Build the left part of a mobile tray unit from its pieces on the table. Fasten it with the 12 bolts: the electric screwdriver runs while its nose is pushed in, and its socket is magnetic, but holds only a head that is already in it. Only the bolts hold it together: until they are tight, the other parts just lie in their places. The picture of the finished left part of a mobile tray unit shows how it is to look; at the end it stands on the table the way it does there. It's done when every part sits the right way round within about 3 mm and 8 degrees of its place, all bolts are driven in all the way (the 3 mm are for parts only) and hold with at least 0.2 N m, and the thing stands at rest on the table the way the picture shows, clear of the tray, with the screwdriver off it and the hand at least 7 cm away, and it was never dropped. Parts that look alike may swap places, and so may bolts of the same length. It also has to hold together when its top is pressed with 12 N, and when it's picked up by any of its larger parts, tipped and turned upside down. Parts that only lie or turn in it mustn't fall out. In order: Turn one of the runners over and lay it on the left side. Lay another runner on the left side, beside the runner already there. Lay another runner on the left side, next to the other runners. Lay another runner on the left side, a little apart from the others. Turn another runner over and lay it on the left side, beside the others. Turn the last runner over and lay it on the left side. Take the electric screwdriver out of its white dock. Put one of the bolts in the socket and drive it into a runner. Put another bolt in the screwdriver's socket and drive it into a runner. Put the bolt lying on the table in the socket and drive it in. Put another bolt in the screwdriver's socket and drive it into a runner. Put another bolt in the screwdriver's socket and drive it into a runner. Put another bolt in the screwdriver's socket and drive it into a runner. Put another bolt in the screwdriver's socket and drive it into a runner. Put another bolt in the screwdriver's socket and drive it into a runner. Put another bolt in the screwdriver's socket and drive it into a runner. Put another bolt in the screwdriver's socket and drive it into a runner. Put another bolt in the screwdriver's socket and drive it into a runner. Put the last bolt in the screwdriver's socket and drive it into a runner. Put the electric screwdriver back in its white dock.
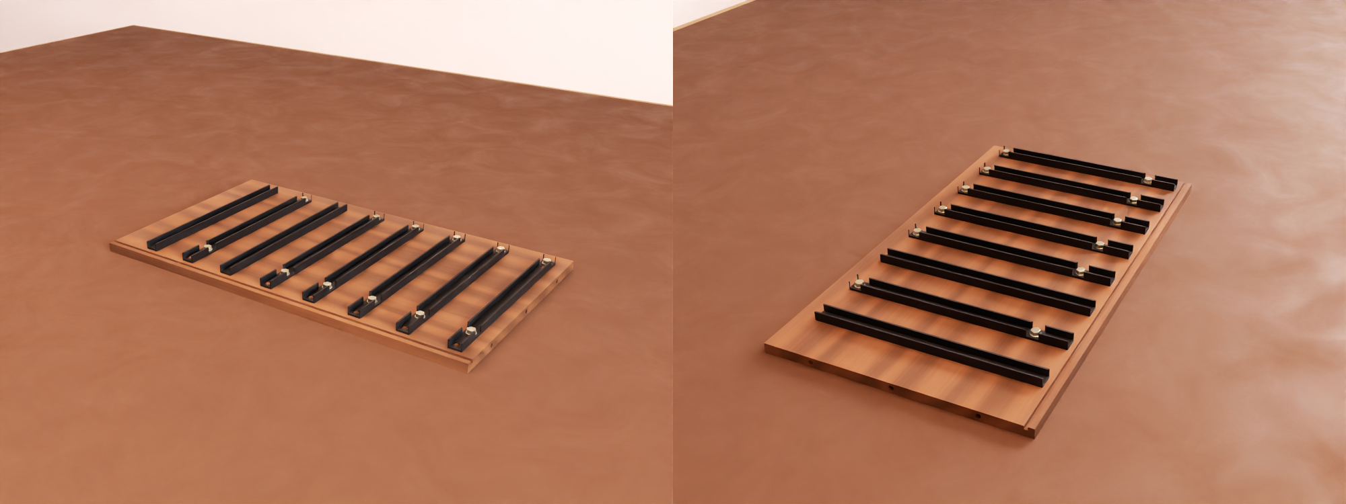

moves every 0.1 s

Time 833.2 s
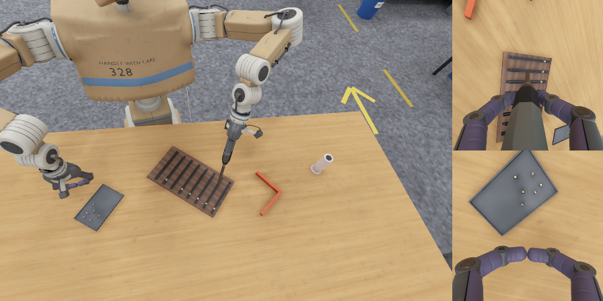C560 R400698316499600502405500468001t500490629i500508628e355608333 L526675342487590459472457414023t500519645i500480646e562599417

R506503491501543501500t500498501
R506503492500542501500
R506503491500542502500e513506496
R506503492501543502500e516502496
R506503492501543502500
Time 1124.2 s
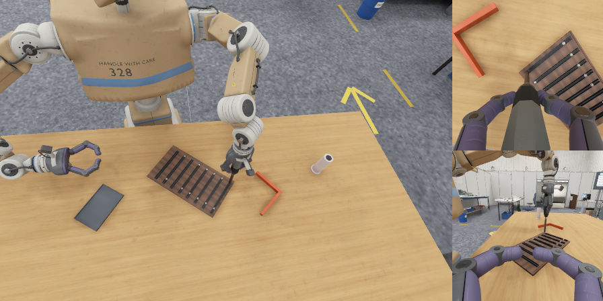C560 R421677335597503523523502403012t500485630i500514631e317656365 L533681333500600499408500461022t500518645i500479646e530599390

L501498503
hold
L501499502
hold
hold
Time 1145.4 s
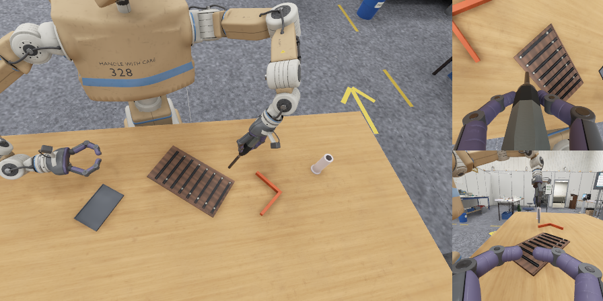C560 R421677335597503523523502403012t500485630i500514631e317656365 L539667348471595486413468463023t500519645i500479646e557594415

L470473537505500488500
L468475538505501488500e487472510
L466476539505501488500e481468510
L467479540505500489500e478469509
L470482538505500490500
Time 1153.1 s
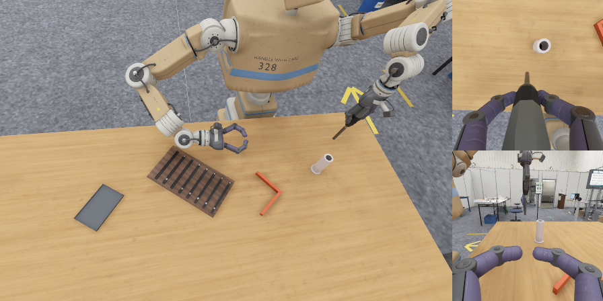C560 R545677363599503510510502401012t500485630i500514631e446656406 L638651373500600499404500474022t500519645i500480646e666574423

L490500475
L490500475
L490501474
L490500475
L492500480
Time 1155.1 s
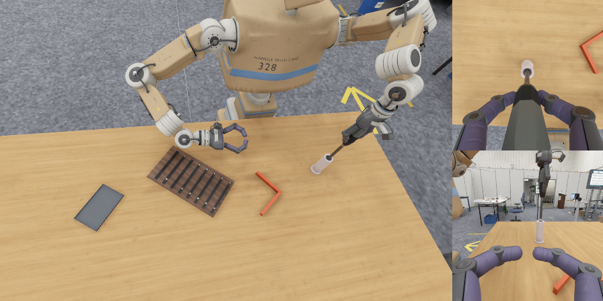C560 R545677363599503510510502401012t500485630i500514631e446656406 L631654355500600498403500474022t500519645i500480646e648579412

L499521502
L500528502
L501531502
L501530502
L501528503
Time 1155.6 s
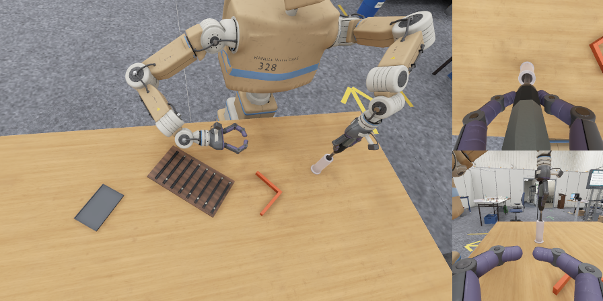C560 R545677363599503510510502401012t500485630i500514631e446656406 L631670355500600498403500474022t500519645i500480646e653586408

L501524502
L502520502
L501516502
L501513501
L500511501
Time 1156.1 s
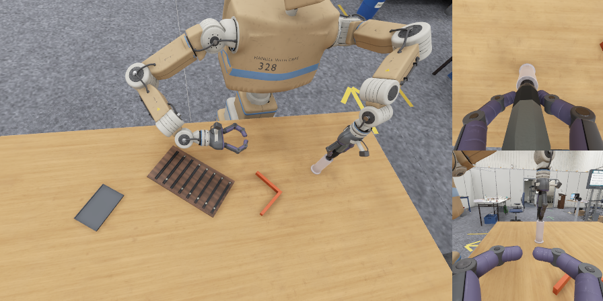C560 R545677363599503510510502401012t500485630i500514631e446656407 L631680355500600498403500474022t500519645i500480646e656592405

L500509501
hold
hold
hold
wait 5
L500499502
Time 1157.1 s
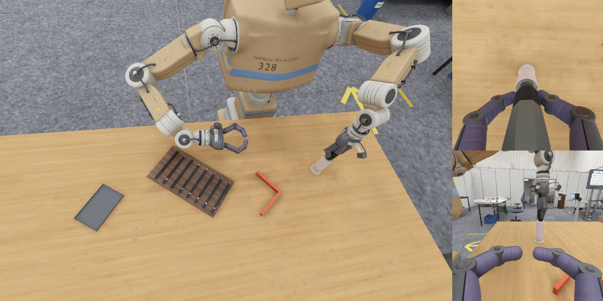C560 R545677363599503510510502401012t500485630i500514631e446656407 L631682355500600498403500474022t500519645i500480646e656594404

L500501502
L500502501
L501502501
L501502501
L501503501
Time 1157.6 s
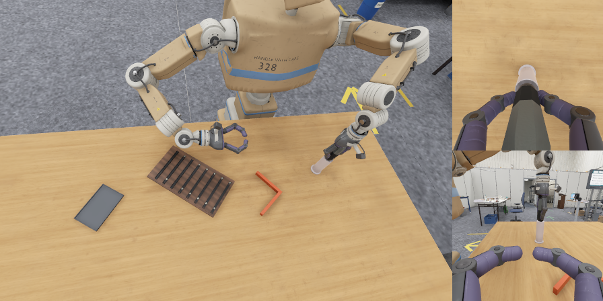C560 R545677363599503510510502401012t500485630i500514631e446656407 L631684355500600498403500474022t500518645i500480646e656594403

hold
L501498501
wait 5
L500499501t500481492i500530486
Lt500492497i500513496
Lt500501500i500499500
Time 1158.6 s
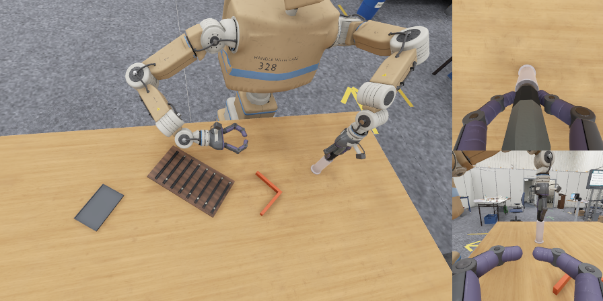C560 R545677363599503510510502401012t500485630i500514631e446656406 L631684355500600498404500474023t500519645i500479646e656594403

Lt500503500i500498500
Lt500504500i500496500
Lt500513500i500489500
Li500488500
Li500493500
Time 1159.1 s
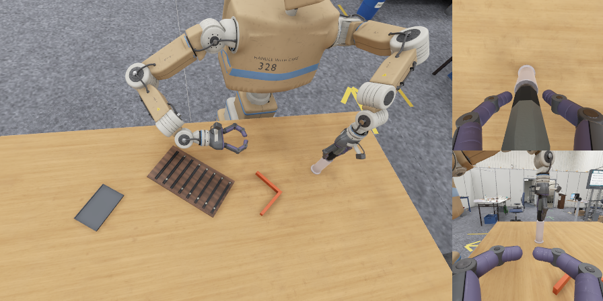C560 R545677363599503510510502401012t500485630i500514631e446656406 L631684355500600498403500474046t500531646i500469646e656594403

Li500498500
hold
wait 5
L501489501
L501475501
L501463502
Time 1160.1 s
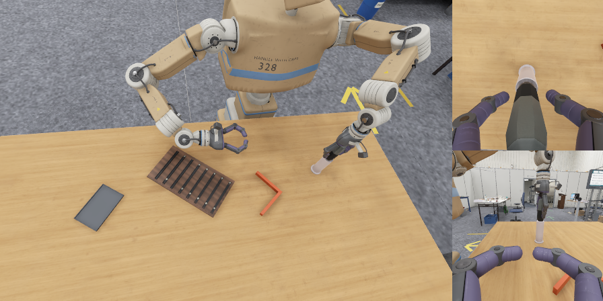C560 R545677363599503510510502401012t500485630i500514631e446656406 L631679355500600498403500474051t500534645i500466646e655592405

L501455503
L500452503
L500451504
L500461503
L500470501
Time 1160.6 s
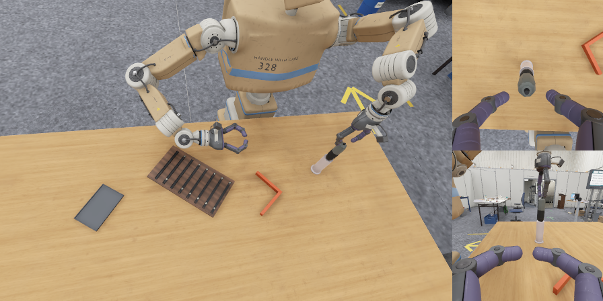C560 R545677363599503510510502401012t500485630i500514631e446656406 L631656355500600498403499474051t500534645i500466646e650581411

L501483500
L501493501
hold
hold
hold
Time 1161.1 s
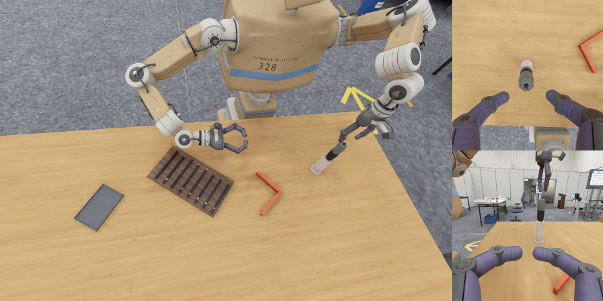C560 R545677363599503510510502401012t500485630i500514631e446656406 L631652355500600498403500474051t500534645i500466646e647579412

hold
hold
hold
hold
hold
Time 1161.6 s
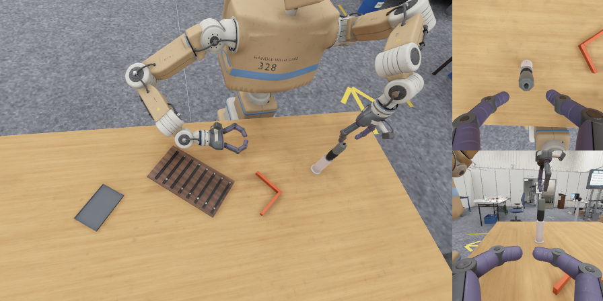C560 R545677363599503510510502401012t500485630i500514631e446656406 L631652355500600498403500474051t500534645i500466646e647579412

done
